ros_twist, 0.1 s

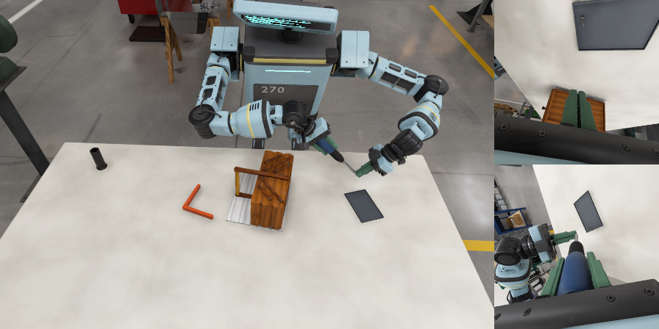R 410 152 1025, 0 71 -71, 0 -71 -71, 34. L 411 288 904, 0 -61 -79, 100 0 0, 2. Base. Camera 1283 -98 1823, -70 -4 -71, -5 100 0

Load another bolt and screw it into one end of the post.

right_twist: {linear: {x: 0.000, y: 0.000, z: 0.000}, angular: {x: 0.00, y: 0.00, z: 0.00}}
right_gripper: {position: 0.001}
left_twist: {linear: {x: -0.001, y: -0.015, z: 0.010}, angular: {x: 0.00, y: 0.00, z: 0.00}}
left_gripper: {position: 0.000}
cmd_vel: {linear: {x: 0.000, y: 0.000}, angular: {z: 0.00}}
